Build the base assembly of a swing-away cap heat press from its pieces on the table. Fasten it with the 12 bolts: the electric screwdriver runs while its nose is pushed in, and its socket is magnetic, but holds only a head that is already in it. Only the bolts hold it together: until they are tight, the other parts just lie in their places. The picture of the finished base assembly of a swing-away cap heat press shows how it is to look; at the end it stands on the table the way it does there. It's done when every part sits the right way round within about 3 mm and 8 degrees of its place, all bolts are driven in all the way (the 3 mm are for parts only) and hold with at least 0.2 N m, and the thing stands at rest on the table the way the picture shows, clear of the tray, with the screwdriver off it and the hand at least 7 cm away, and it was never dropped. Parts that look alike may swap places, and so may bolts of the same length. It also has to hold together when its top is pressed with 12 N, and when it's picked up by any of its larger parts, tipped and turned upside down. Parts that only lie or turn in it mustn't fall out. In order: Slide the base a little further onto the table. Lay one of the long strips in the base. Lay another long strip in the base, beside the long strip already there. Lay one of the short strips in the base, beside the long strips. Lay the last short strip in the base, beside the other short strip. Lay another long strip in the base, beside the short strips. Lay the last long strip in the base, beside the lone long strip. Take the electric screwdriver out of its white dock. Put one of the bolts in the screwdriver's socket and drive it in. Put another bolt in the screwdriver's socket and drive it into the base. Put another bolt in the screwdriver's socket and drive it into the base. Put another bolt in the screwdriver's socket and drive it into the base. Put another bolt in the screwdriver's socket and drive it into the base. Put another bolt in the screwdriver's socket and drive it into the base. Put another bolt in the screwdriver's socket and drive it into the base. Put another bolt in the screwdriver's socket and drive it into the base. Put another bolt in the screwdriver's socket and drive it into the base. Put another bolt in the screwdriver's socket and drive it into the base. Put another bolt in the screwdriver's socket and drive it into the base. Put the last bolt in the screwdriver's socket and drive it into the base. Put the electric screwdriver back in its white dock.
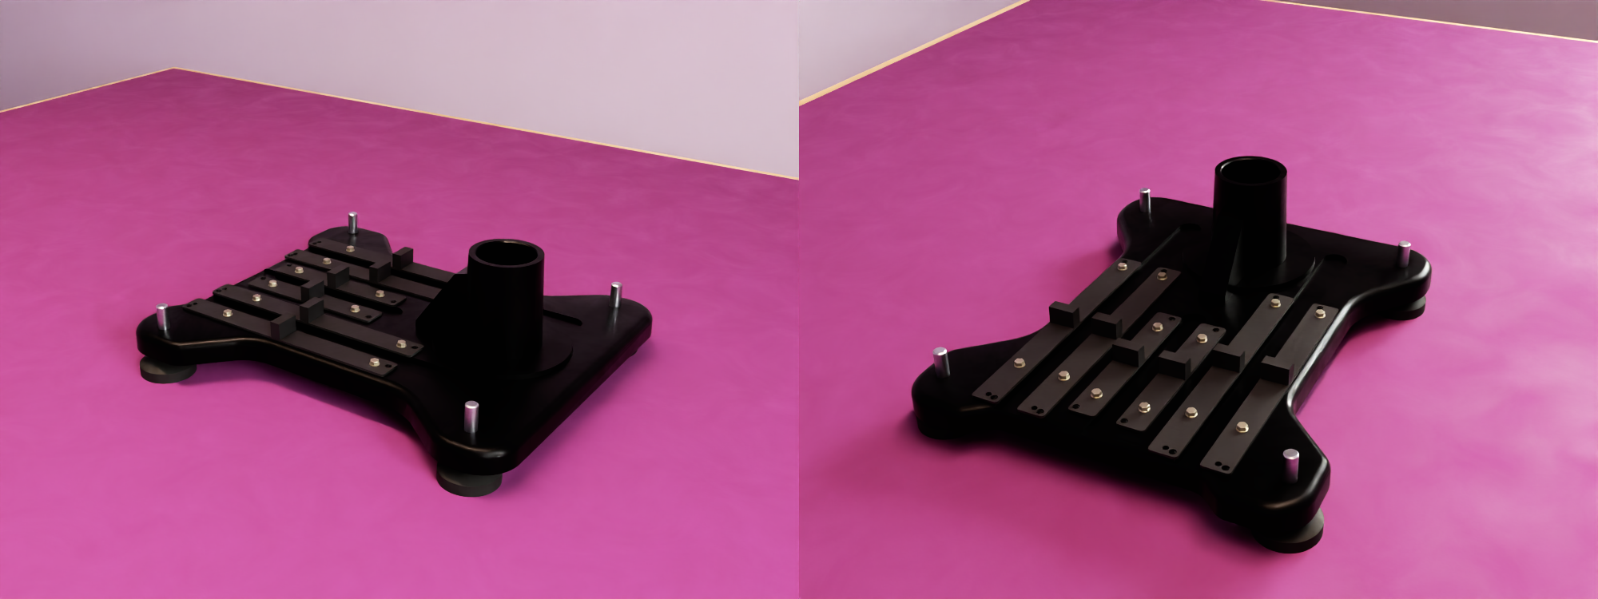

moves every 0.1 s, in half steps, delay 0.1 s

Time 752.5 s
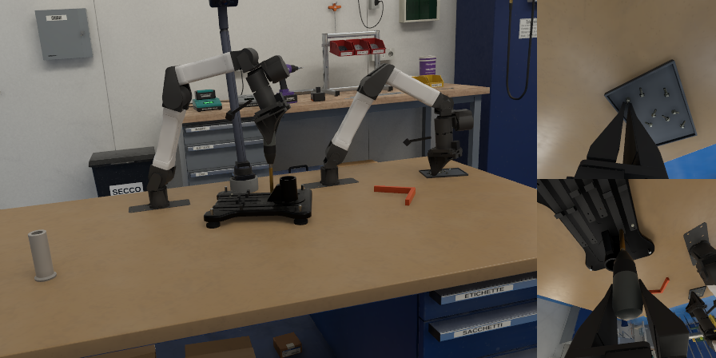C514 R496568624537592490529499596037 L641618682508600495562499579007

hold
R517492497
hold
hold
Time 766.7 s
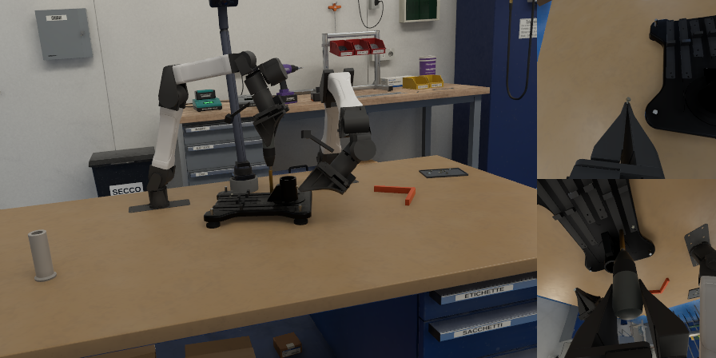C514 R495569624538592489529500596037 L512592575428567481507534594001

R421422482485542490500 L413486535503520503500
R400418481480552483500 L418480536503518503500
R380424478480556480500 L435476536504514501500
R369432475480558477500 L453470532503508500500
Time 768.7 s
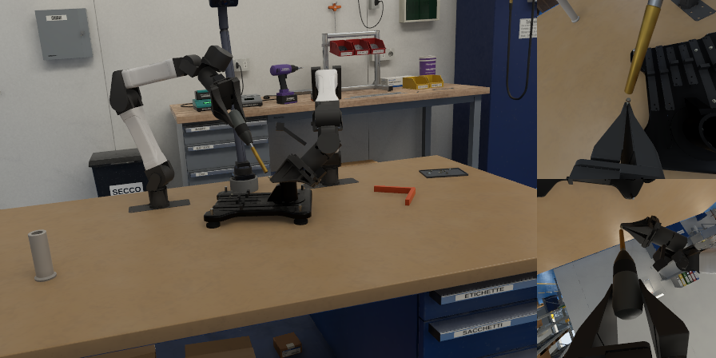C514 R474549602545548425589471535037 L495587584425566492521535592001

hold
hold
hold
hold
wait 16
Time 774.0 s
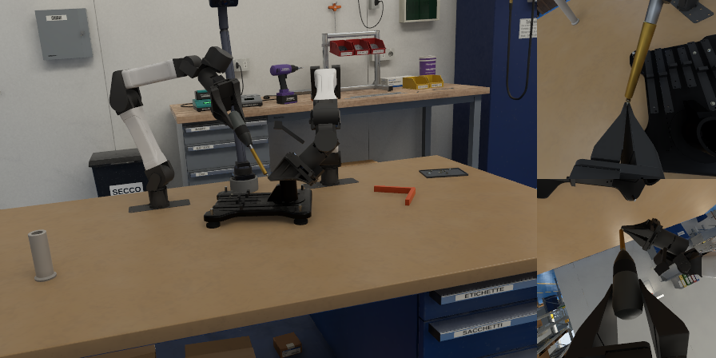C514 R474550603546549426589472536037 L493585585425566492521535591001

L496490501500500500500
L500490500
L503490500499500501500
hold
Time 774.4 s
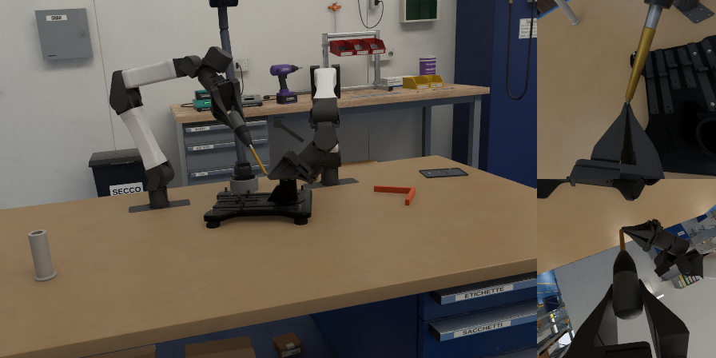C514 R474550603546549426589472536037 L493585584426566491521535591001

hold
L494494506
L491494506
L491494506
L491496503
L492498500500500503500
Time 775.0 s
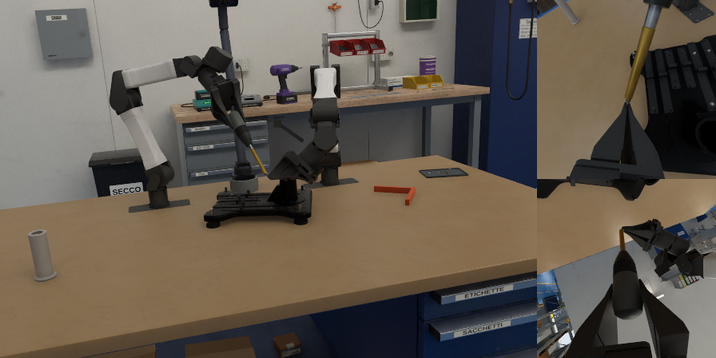C514 R474550603546549426589472536037 L493585585426566492521535591001

hold
L494496500503500503500
L497496500
R513476493 L500492500
L503490500501500504500
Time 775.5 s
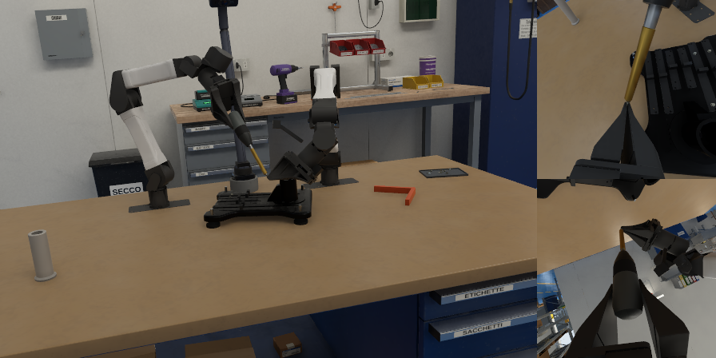C514 R474550603546549426589472536037 L492585585426566492521535591001

L504488501500500503500
L501488504
L496488507499502504500
L491490508
L490492507
L490492504501500504500
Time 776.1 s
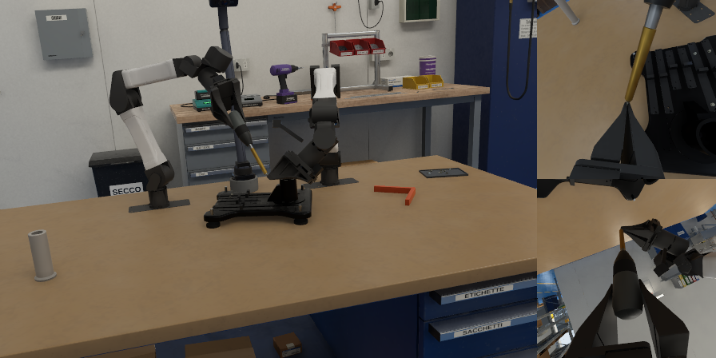C514 R474550603546549426589472536037 L493585585426566491521536591001

hold
hold
hold
hold
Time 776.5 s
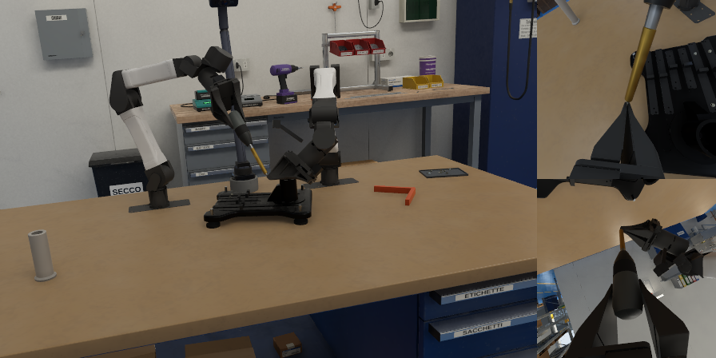C514 R474550603546549426589472536037 L492585585426566491521535591001

hold
hold
L496492504501502504500
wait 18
R511476492494502489500 L496490504
R514476492489492494500 L494488506
R517474494483480500500 L494486508499504504500
R520474497476464510500 L496486507
R524476499469452517500 L499486507
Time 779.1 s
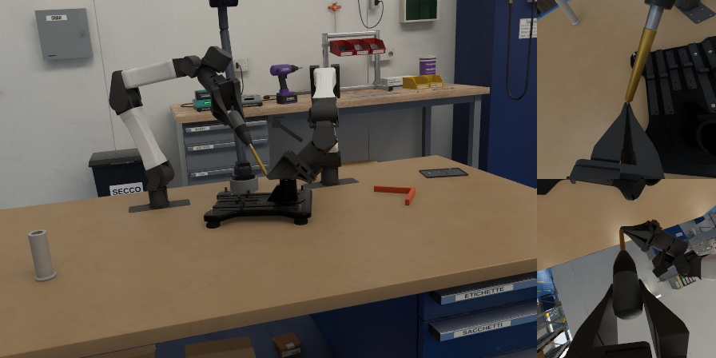C514 R474550603548548427588476541037 L492585585426566491521536591001

R525476500464444521500 L500486506497502506500
R524478502462438524500 L501486504
R523478503460436525500 L499488504
R523478503460436525500
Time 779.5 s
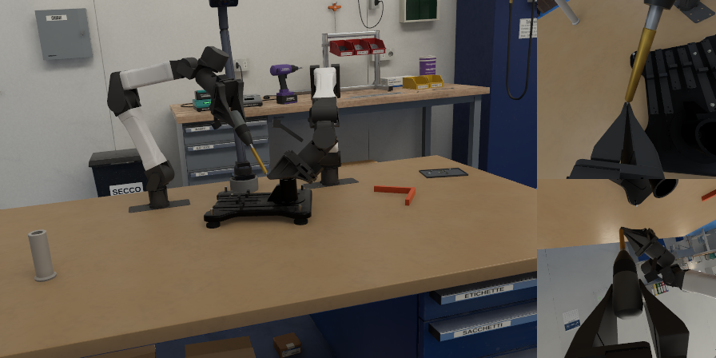C514 R475550603558547434577494564037 L493585585426566491521536591001

R523478503460436525500 L491488503
R521478504460438525500 L490488504
R518482504462438527500 L489488503
R514484506462436527500 L491492503499500504500
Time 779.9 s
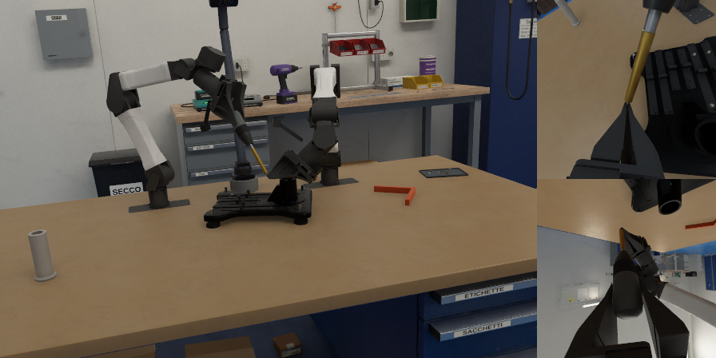C514 R475550604567549443557516581037 L492584585425566491521536591001

R513486504463436528500
R511486503463436528500 L491492503
R511484503464438527500
R511484500466444522500
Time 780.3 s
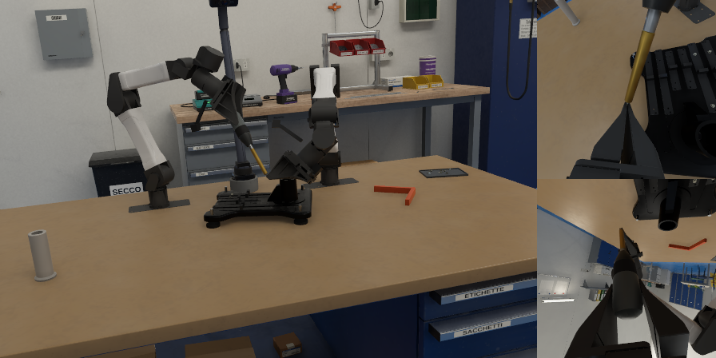C514 R475551604572553455531534589037 L492585585425566491521536591001

R511482497473456515500 L496490501
R511480494480472508500 L499490501500502503500
R514474492486484500500 L501490501
R514470492489494491500
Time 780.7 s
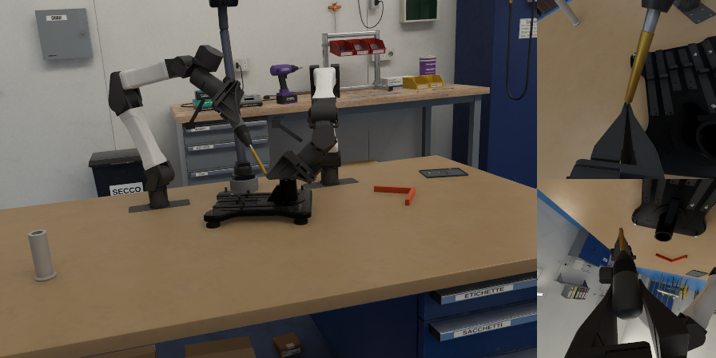C514 R474551604574556462513543589037 L492584585425566491521536591001

R516470490 L504500499500502500500
R516470490 L504510496499500499500
R516470490492498489500 L506516494500500497500
L507518493499500496500
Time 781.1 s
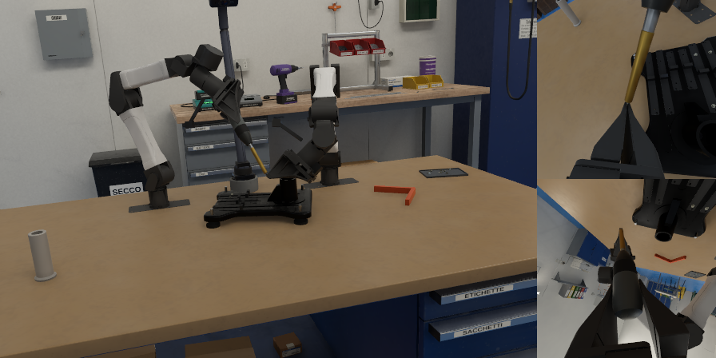C514 R474550604574556462513543589037 L493584584425566490521536591001

R516470490490498487500 L507518493
hold
L509516492
hold
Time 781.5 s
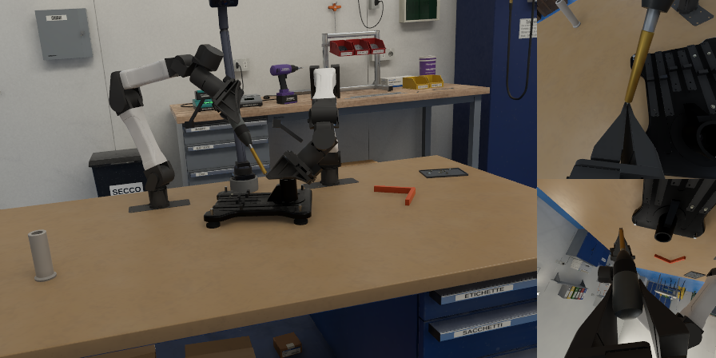C514 R474551604573556462513543589037 L493585584425565491521536591001

hold
hold
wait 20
L507512493497498494500
L506508494497500497514
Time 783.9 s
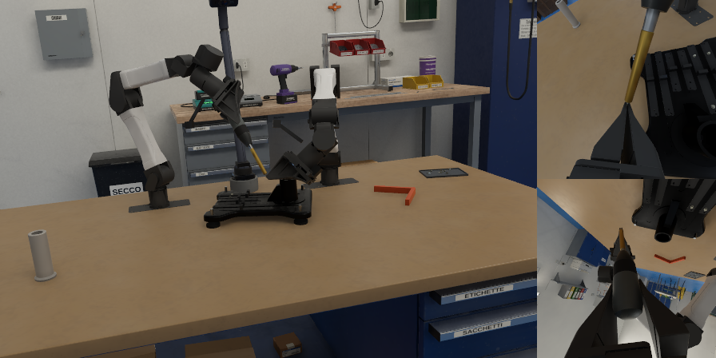C514 R474551604573556462513543589037 L493585584425565492521536591001

L504506496497500497511
hold
L501504499
L501502501499502499500
L504502501500502500500
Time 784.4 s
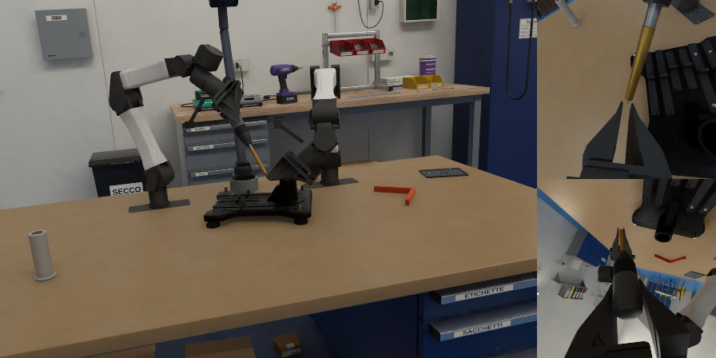C514 R474551604573556462513543589037 L493585584425565491521536591012

L507502501
L510504501
L511504500501502501500
L514504497
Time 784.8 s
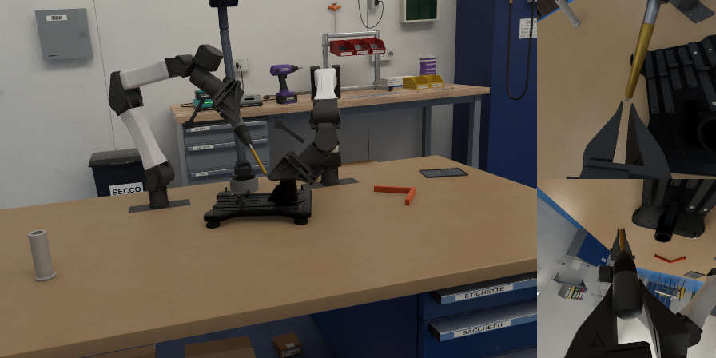C514 R474551604573556462513543589037 L494586584425566491521536591012

L514504494
L511502497
L506500500500502503500
L503498503
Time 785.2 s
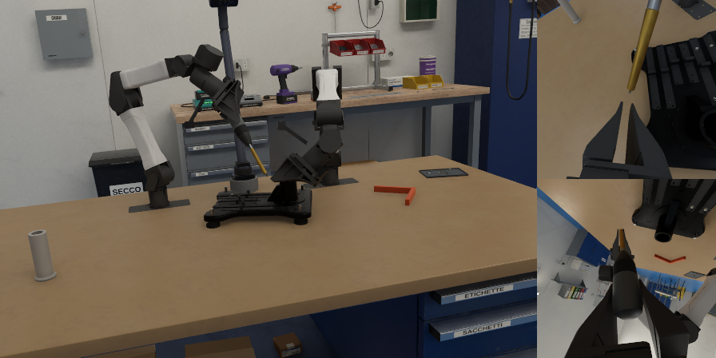C514 R474551604573556462513543589037 L496586583425566491521536591012

hold
hold
hold
hold
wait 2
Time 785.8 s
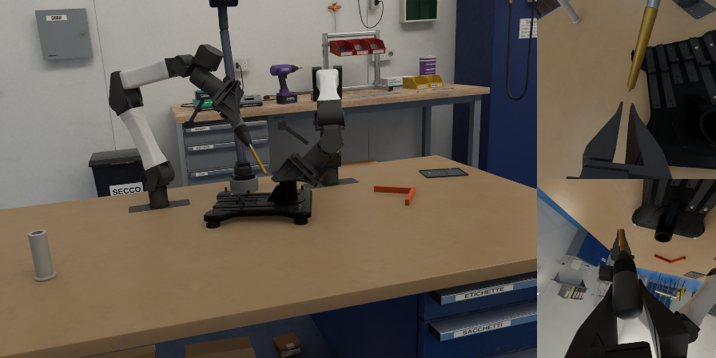C514 R474551604573556462513543589037 L496586583425566491521536591012

hold
hold
hold
hold
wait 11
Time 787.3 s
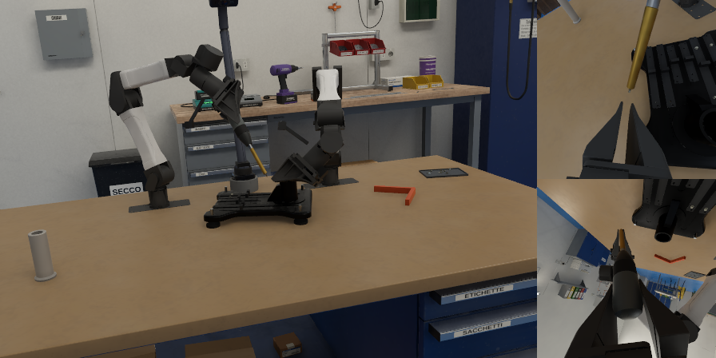C514 R474551604573556462513543589037 L496586583425566491521536591012

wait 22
R513476496496502490500 L503504500499502501500
R500498508510508496500 L511516492496502499500
R483518522528516506500 L528530483492502494500
R464538538547528516500 L555542476487500487500
R450546552558536524500 L585544470485498481500
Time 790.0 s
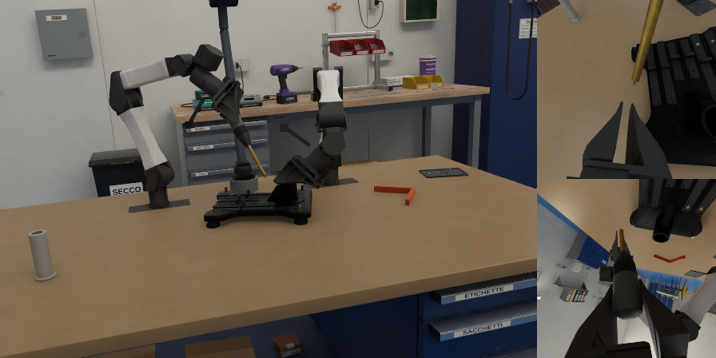C514 R473552606570561464515536592037 L499589581426566490521537591012

R440548559566544530500 L615542466482494476500
R433542563568548534500 L635538466482492473500
R430532563563552536500 L644536476483490472500
R434524562556548534500 L644536484486490472500
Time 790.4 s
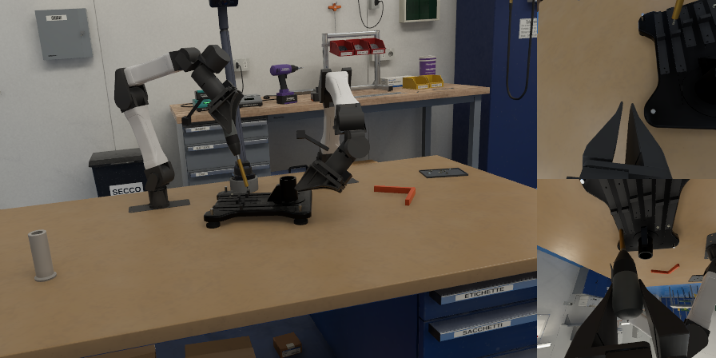C514 R466558613554580473530512595037 L517594575434572480519542589012

R447514552546544530500 L641536495489490472500
R466512539535536521500 L639536501490490473500
R489518523520524511500 L639536507493492473500
R503524511508514503500 L641536512493492473500
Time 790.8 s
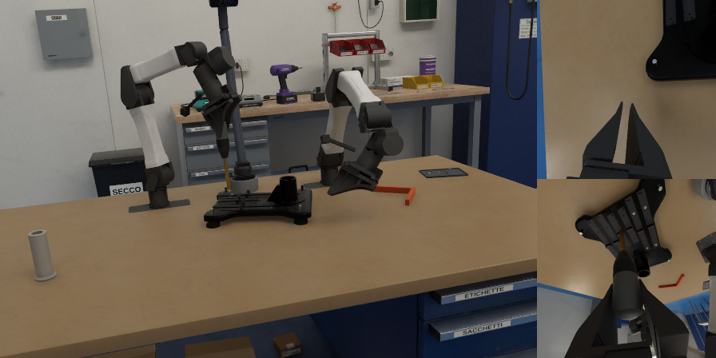C514 R460561619538591481545500589037 L538598574444577470516545588012

R506524506501506499500 L641536518496492473500
R506516503500500497500 L641534524497494472503
R509504497497500494500 L640532531499494473500
L638530538500494472497
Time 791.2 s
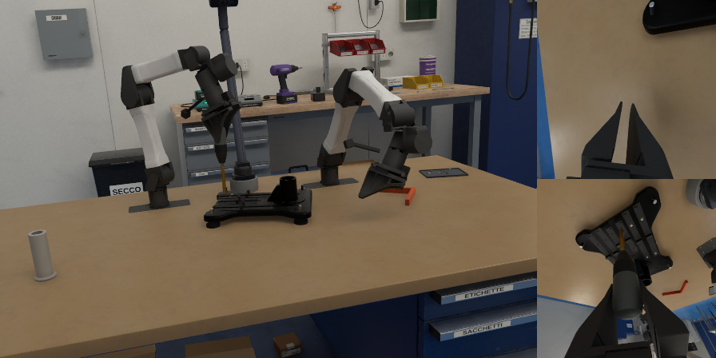C514 R459565620535592483546499589037 L560602575456582465515546588015

L638530549502494473500
L637528556504494473500
L634528565506496475500
L630528572507496476500
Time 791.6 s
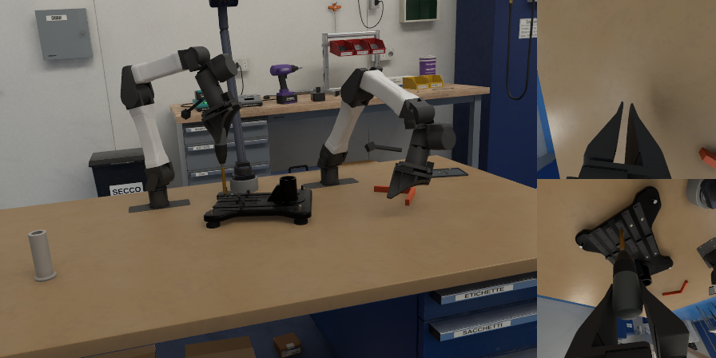C514 R459565620535592483546499589037 L581605582468587462515544589011

L622528579509498477500
L615526583510498479500
L611522587510498479500
L610520591513498479500
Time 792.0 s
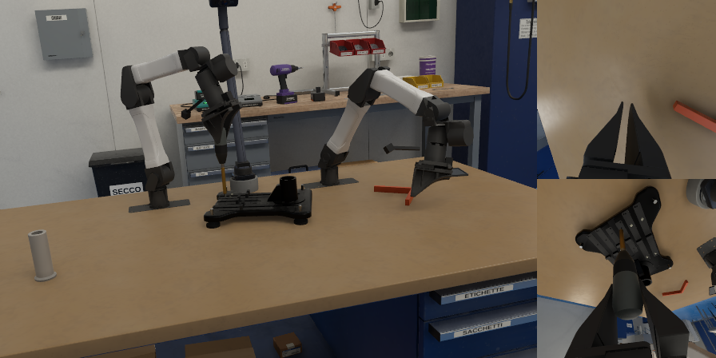C514 R459565620535592483546499589037 L599608593478591463514540591011

L607520597513498479500
L602522604514498480500
L598520611516498482500
L594518615516498485500
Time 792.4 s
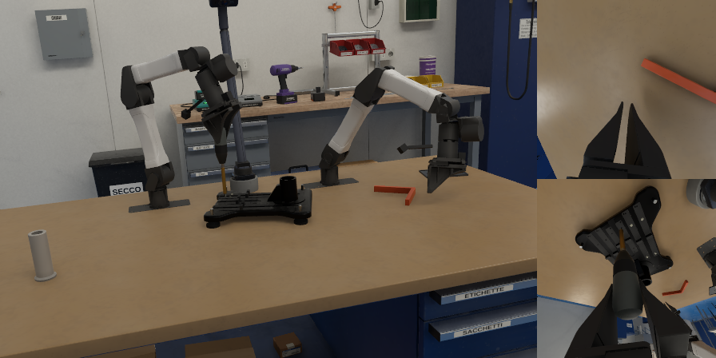C514 R459565620535592483546499589037 L615610606488594467513534593011

L587516617517500486500
L580516618518500487500
L571514624520500489500
L564512628520500489500
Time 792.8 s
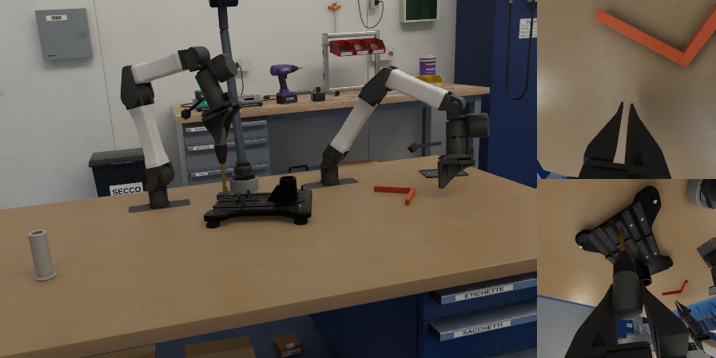C514 R459565620535592483546499589037 L628612623496596473511527596011

L558510633520500492500
L553510636521500493500
L546510638520500494500
L537510640521502496500
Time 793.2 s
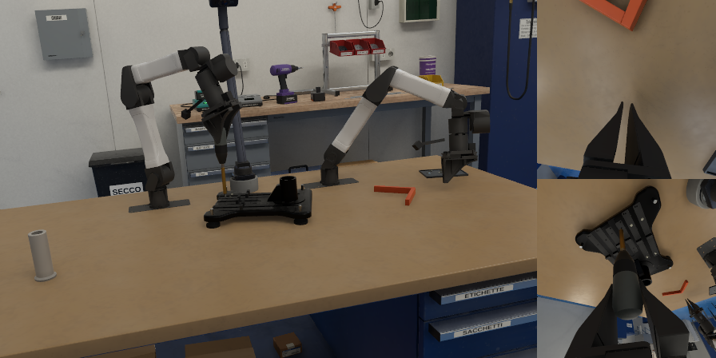C514 R459565620535592483546499589037 L638613642501598481508519598011

L531508643521502496500
L527508644521502499500
L523504646521502499500
L517502646521502502500
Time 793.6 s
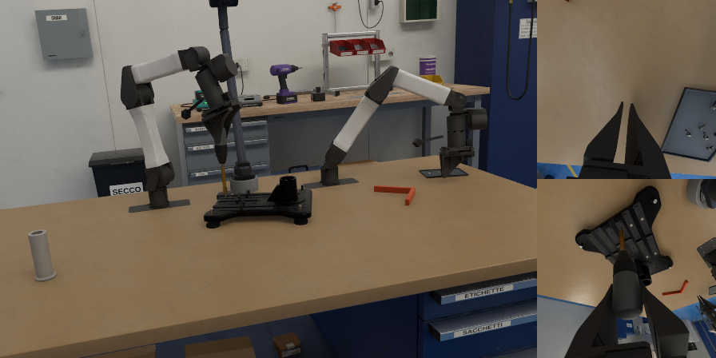C514 R459565620535592483546499589037 L643614662503599489505511599011

L507500641520500503500
L500500637518500504500
L493502630517498506500
L492504617513498504500
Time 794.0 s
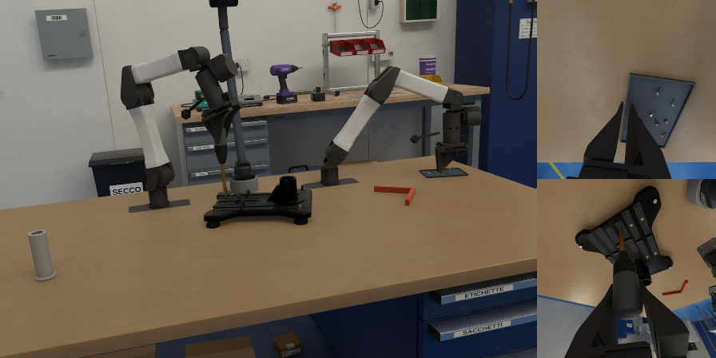C514 R459565620535592483546499589037 L645613683503600497502503600011

L494510596511498503500
L495512572507498501500
L497512545504498501500
L498512527
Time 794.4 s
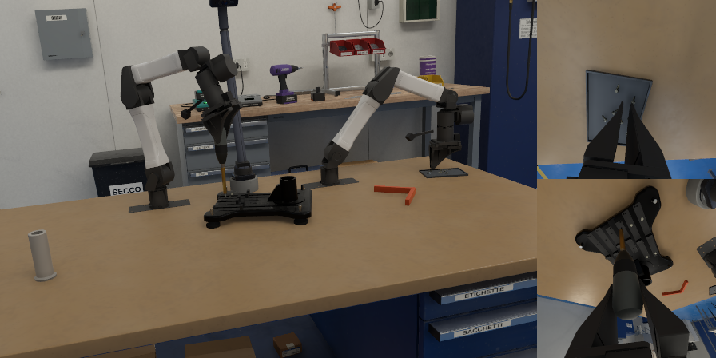C514 R459565620535592483546499589037 L644614695502600501498499600011

hold
hold
hold
hold
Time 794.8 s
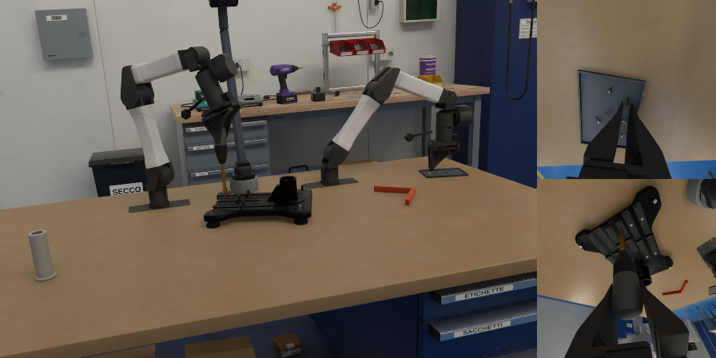C514 R459565620535592483546499589037 L644615696502600501498499600011

hold
hold
hold
hold
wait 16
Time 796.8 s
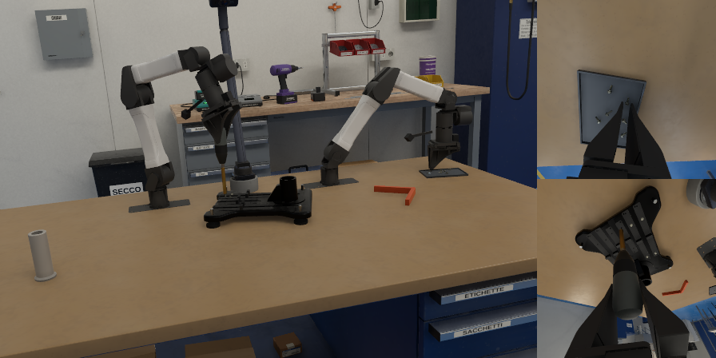C514 R459565620535592483546499589037 L644615696502600501498499600011

hold
hold
hold
hold
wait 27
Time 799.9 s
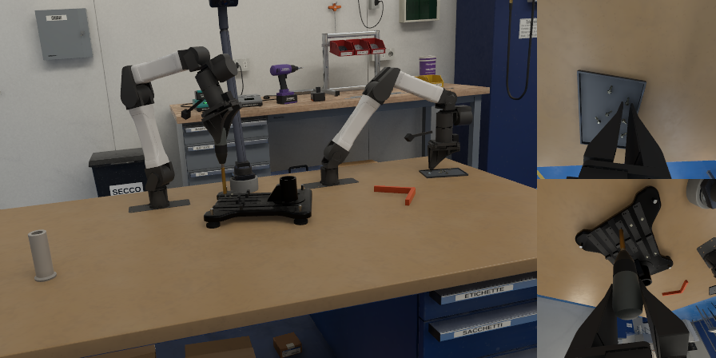C514 R459565620535592483546499589037 L643615696502600501498499600011

hold
R511496494 L503504503
L504504501501500499500
R514500494497498494500 L504506501500500497500
R516502493 L506508503
R516506496 L507510504
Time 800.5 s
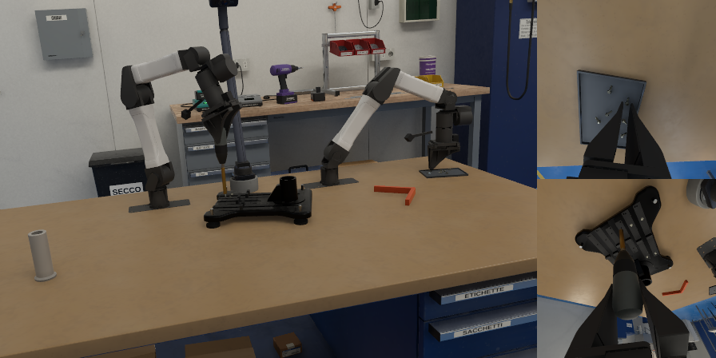C514 R459565620535592483546499589037 L644615696502600501498499600011

R516508496 L508510503501500496500
R513508496 L506514503
R513506496499498496500 L500516503501500499500
R513502493
